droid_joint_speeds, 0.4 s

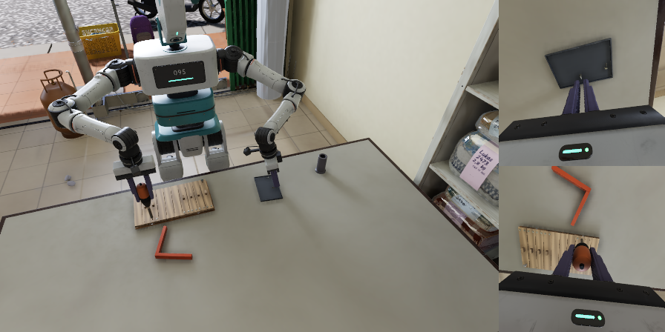R joints 88 38 -88 85 -92 90 -135, 526 -209 915, 0 0 -100, 3 -100 0, 37. L joints 63 49 -77 96 -118 91 -54, 476 317 796, 4 20 -98, -99 17 0, 10. Torso joints 357. Base. Camera 1398 -36 1761, -73 18 -66, 26 97 -2

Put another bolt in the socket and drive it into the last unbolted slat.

[-0.02, 0.00, -0.01, 0.01, -0.02, -0.02, 0.00, 0.78, -0.03, -0.12, -0.12, -0.01, -0.22, 0.06, 0.13, 0.92, 0.000, 0.000, 0.000, 0.000]
